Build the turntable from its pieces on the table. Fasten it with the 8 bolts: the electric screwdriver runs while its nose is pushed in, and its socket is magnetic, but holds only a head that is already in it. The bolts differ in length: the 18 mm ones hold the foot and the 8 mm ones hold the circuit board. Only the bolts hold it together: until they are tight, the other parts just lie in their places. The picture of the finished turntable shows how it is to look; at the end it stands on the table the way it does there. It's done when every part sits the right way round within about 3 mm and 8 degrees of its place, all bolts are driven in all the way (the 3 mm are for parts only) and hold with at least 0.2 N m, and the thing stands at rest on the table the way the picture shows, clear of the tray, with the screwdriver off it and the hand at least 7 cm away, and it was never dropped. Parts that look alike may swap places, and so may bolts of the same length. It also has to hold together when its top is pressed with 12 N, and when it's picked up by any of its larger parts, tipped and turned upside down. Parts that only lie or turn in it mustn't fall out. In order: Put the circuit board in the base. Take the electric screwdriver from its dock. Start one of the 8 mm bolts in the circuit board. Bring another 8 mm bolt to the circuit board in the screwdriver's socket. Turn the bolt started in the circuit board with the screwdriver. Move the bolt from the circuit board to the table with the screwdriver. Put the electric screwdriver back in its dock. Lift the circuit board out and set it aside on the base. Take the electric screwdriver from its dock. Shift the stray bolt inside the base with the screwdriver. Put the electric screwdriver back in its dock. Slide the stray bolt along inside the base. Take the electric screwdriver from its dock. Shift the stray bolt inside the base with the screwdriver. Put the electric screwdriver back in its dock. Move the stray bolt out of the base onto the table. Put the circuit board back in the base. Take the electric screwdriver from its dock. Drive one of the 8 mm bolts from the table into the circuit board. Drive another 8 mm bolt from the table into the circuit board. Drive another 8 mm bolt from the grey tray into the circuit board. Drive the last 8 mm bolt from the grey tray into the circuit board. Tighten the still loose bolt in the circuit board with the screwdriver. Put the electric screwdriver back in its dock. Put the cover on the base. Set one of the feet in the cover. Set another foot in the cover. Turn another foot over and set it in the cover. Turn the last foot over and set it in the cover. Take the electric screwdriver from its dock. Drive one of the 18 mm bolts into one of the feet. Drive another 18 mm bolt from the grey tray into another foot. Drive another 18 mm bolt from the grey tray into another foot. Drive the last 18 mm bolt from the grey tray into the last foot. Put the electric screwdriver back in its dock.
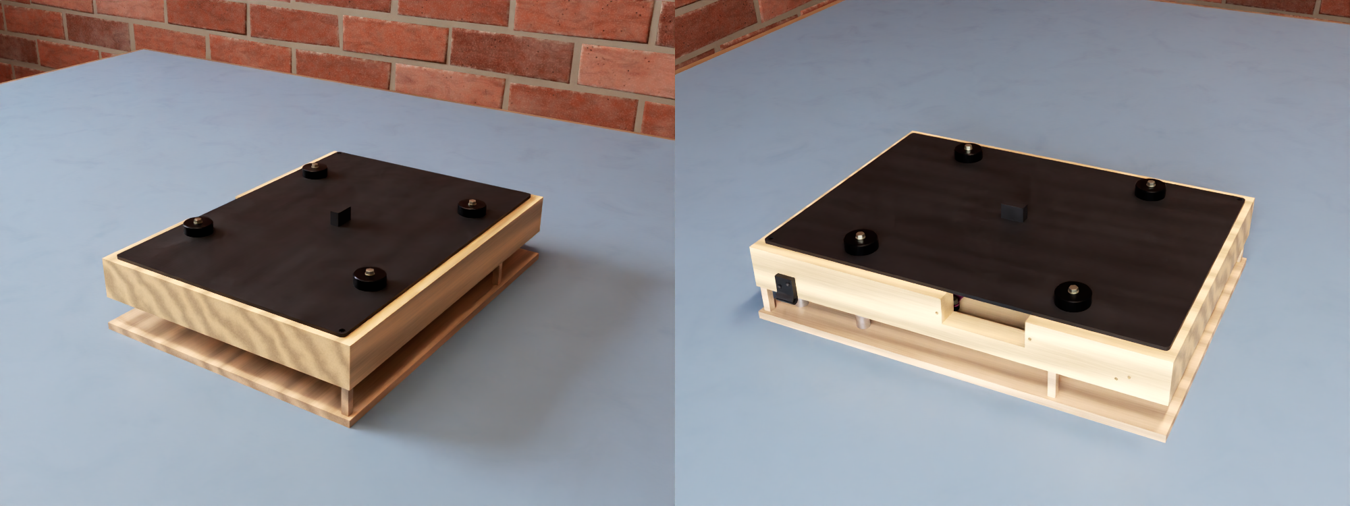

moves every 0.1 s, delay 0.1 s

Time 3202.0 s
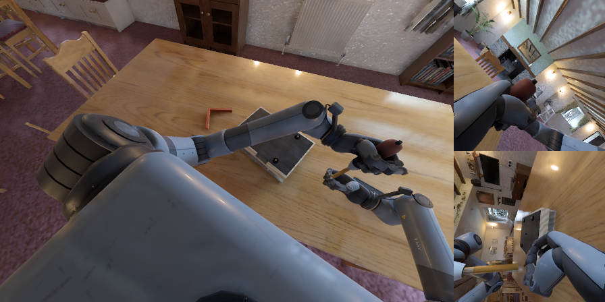C562 R587629291405470504488549586000t518538607i524550609m506545567r487541560e601596193 L590581276510498401401501490000t537442605i524463570m506464570r488468564e475608307 E535562

Li500491486m501492489r500490491
Li500491486m501492489r500490490
Li500491486m501492489r500490490
Li500491486m501492489r500490490
Li500491486m501492489r500490491
Li500491486m501492489r500490491
Li500491486m501492489r500490491
Li500491486m501492489r500490491
Li500491486m501492489r500490491
Li500491486m501492488r500490491
Li500491486m501492488r500490491
Li500491486m501492489r500490491
Li500491486m501492489r500490491
Li500491486m501492489r500490491
Li500491486m501492488r500490491
Li500491486m501492488r500490491
Li500491486m501492489r500490491
Li500491486m501492489r500490491
Li500491486m501492489r500490490
Li500491486m501492489r500490490
Li500491486m501492489r500490490
Li500491486m501492489r500490491
Li500491486m501492489r500490491
Li500491486m501492489r500490491
Li500491486m501492489r500490491
Li500491486m501492488r500490491
Li500491486m501492488r500490491
Li500491486m501492489r500490491
Li500491486m501492489r500490491
Li500491486m501492489r500490491
Li500491486m501492489r500490491
Li500491486m501492489r500490491
Li500491486m501492488r500490491
Li500491486m501492488r500490491
Li500491486m501492489r500490491
Rt501502499i500496498 Li500491486m501492489r500490490
R499497499500502501500 Li500491486m501492489r500490490
R499494499500504502500t501503499 Li500491486m501492489r500490491
